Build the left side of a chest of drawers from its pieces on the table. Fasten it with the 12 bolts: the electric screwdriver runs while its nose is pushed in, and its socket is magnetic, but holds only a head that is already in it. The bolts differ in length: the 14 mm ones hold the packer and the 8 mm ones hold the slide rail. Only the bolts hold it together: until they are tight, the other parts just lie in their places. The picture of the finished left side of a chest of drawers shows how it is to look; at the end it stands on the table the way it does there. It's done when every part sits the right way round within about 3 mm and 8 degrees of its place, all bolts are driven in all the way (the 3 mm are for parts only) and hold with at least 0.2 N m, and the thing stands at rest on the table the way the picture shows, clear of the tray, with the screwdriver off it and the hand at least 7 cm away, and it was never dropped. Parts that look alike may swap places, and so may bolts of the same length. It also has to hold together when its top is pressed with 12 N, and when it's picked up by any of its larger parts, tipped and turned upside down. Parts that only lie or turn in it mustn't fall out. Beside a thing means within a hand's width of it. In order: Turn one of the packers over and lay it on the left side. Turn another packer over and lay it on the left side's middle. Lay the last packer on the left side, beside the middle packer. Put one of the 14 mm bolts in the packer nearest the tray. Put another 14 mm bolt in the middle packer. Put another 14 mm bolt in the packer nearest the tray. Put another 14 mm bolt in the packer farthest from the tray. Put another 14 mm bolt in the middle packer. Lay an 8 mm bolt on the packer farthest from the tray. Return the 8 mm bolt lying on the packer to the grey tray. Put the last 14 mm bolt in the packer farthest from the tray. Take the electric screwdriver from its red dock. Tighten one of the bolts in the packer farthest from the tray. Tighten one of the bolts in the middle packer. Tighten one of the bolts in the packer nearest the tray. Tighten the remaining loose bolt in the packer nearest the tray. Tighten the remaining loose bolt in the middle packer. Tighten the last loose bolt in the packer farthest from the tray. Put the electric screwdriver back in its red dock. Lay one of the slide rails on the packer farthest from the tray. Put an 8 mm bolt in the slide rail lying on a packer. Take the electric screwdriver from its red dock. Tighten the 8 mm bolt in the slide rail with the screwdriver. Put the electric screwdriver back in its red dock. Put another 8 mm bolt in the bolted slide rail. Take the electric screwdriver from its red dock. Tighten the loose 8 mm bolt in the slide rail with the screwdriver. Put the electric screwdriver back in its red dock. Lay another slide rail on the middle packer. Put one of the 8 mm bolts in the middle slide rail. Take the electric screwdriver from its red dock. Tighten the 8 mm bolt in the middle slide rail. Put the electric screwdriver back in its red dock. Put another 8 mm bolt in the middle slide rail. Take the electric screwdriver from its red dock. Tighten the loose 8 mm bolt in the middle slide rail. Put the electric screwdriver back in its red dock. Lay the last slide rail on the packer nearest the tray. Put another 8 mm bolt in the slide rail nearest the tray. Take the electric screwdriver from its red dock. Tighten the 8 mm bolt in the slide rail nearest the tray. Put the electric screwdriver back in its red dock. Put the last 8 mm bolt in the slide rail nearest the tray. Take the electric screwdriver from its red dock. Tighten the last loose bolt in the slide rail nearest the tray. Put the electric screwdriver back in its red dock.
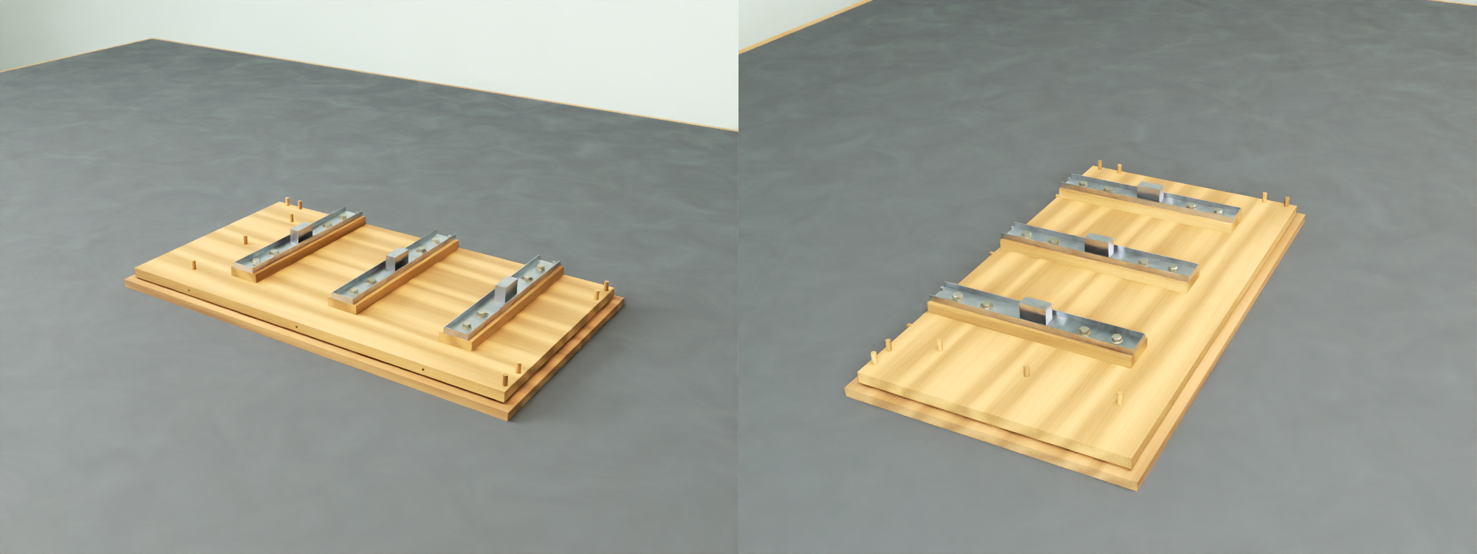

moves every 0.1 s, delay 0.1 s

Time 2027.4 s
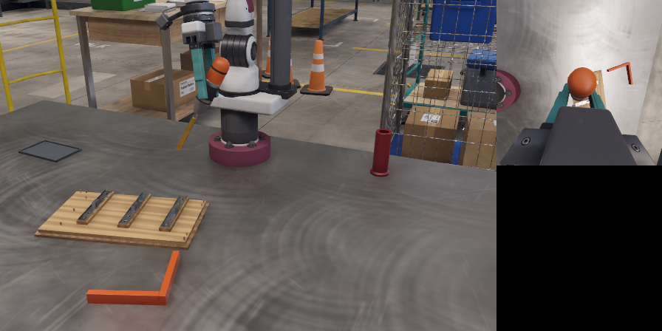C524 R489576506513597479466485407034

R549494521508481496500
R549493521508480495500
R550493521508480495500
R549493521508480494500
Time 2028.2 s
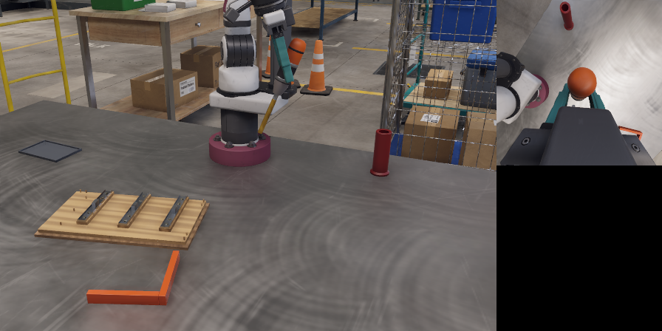C524 R528571524528596510519504402034

R551491523506482491500
R550490523505482490500
R549490523505483490500
R548491522505484490500
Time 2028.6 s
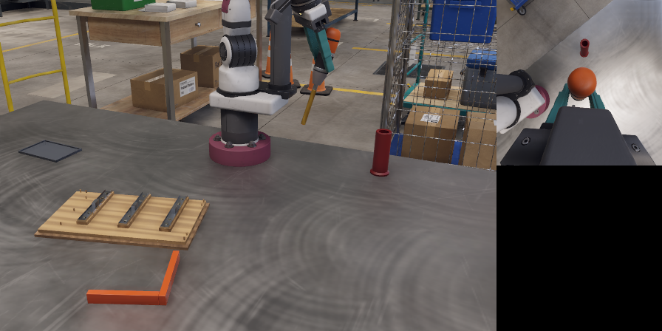C524 R552567535534590526547508412034

R548493521504485490500
R549495521504486490500
R549497520504488490500
R549499520503489490500
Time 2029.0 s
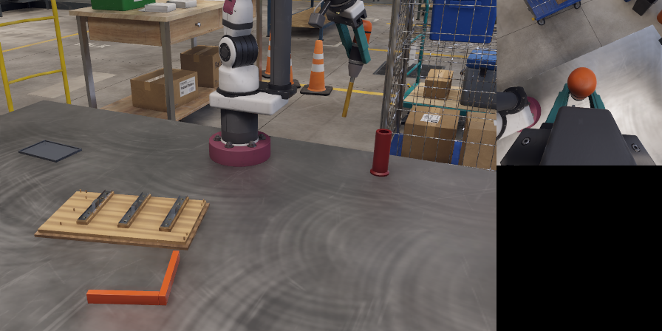C524 R572566543539584538564505424034

R545504519503490491500
R535513515502491492500
R523518510502494493500
R511516505501497496500
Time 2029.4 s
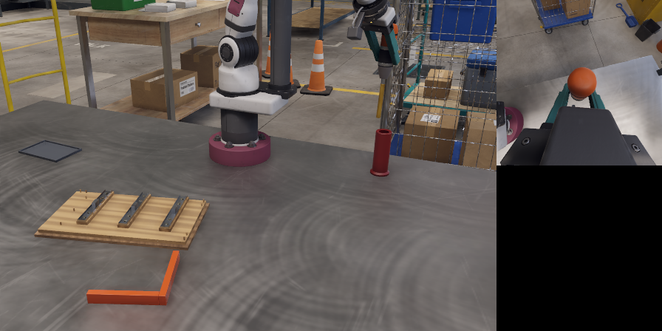C524 R585572549542579545573501432034

R503512501
R501507500
R500504500
hold
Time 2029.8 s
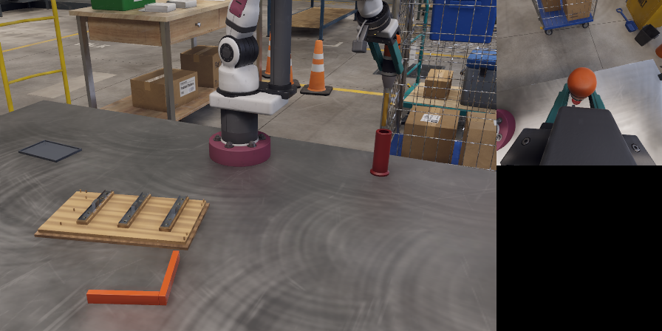C524 R586575549542579545573500432034

hold
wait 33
R500501500
R500503500
R500505500
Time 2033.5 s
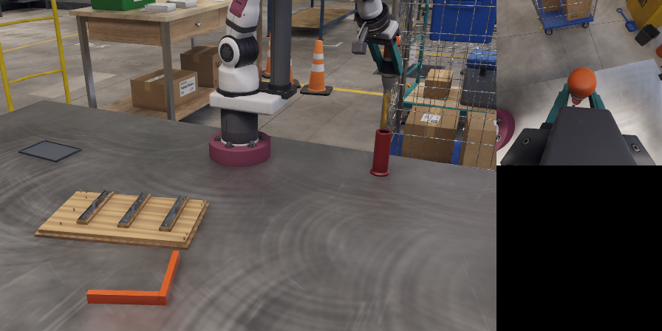C524 R586576549542579545573500432034

R500505500
R500507500
R500509500
R501514500
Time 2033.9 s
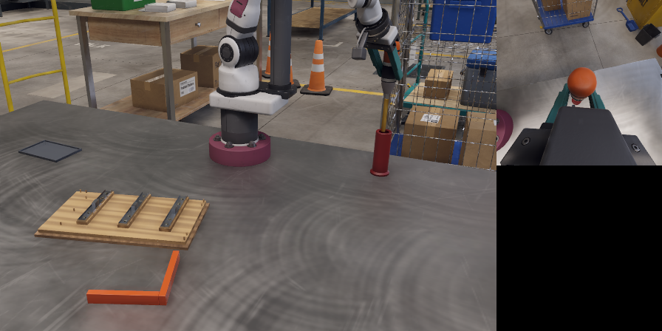C524 R586580549542579545573500432034

R500521501
R500526500
R500528499
R500528499
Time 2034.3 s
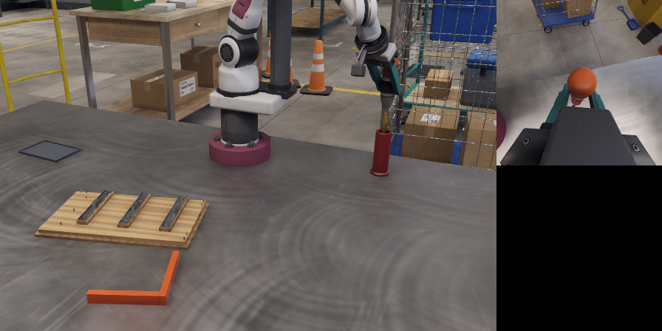C524 R586590549542579545573500432034

R499527499
R499523499
R499518499
R499514500
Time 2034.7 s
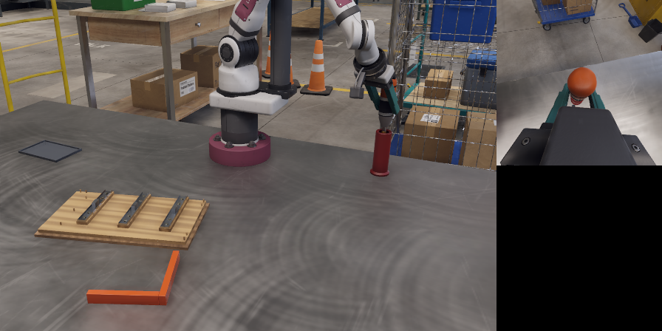C524 R586602549542579545573500432034

R499510500
R500506500
R500504499
R500502499
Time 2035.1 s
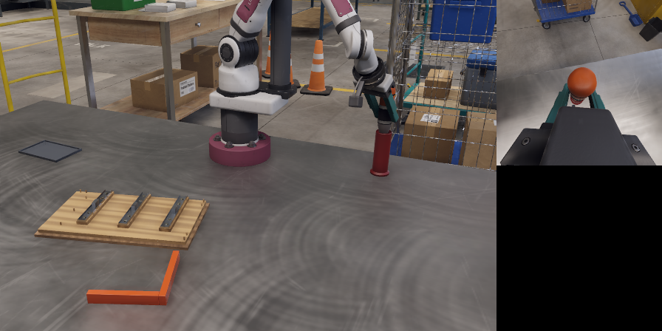C524 R586605549542579545573500432034

R500501499
hold
R499500499
hold
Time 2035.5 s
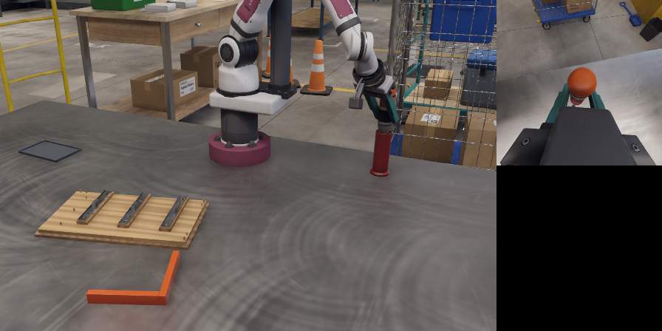C524 R586605549542578545573500432034

hold
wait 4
R499501499499500500516
hold
hold
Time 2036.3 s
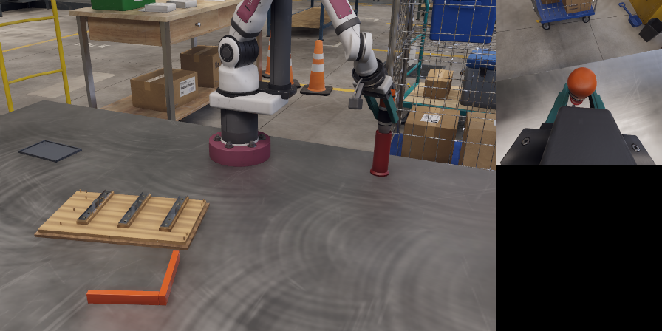C524 R586605549542579545573500432050

hold
hold
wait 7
R500498499
R498496498
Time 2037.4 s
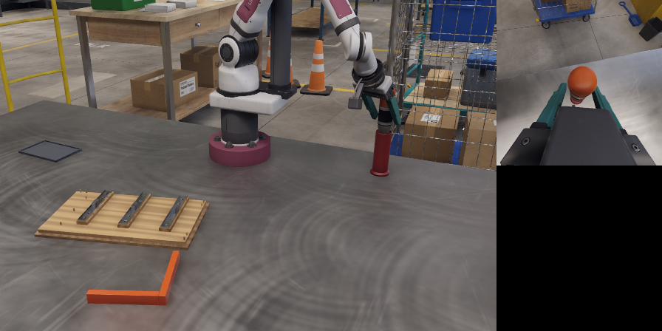C524 R586605549542579545573500432050

R496492495
R494486492
R491482489
R489479488
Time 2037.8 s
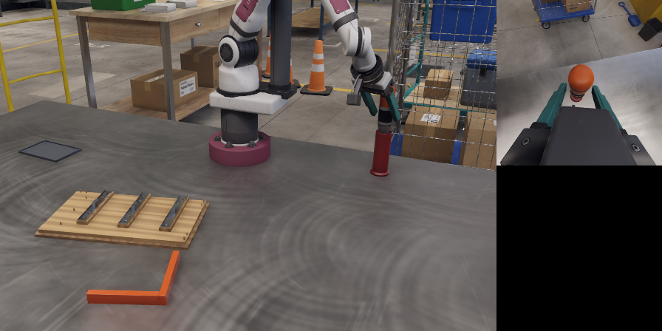C524 R583599545543579545573499432050

R487477487
R485474485
R487477487
R493488493
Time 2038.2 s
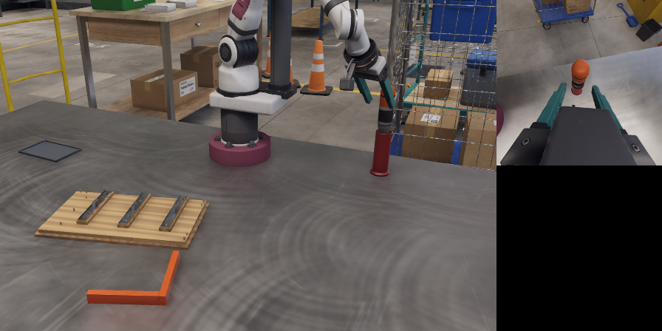C524 R577589539543579544573499432050

hold
R500500500
hold
hold
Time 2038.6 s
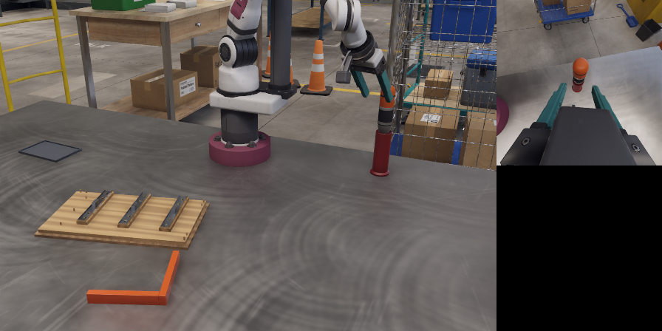C524 R577588539542579545573499432050

hold
hold
hold
hold
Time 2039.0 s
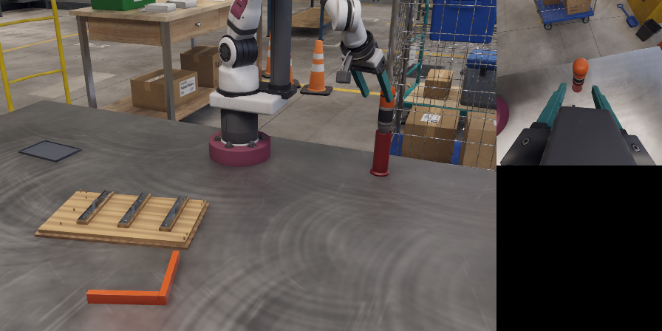C524 R577588539542579545573500432050

hold
hold
hold
hold
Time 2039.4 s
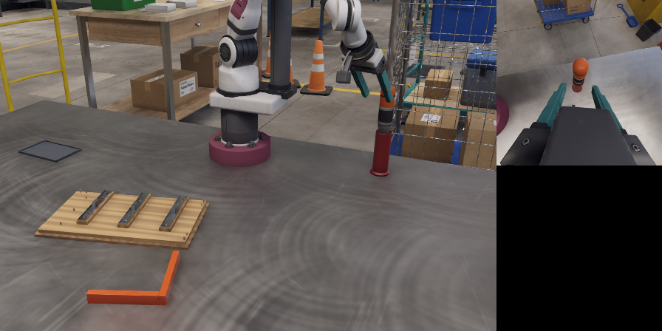C524 R577588539542579545573500432050

done
